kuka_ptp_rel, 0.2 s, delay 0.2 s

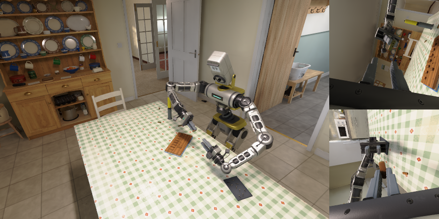R joints 97 31 -107 104 -38 20 24, 420 89 201, 1 89 -45, 19 -44 -88, 11. L joints 51 58 -76 74 10 84 151, 444 213 179, 0 -94 35, 0 -35 -94, 28. Torso joints 345. Base. Camera 1137 885 936, -46 -76 -47, -84 54 -5

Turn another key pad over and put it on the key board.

R: PTP_REL {A1 4.09, A2 0.48, A3 -4.26, A4 2.04, A5 -7.20, A6 4.69, A7 -8.14}
R: GRIP(0.3)
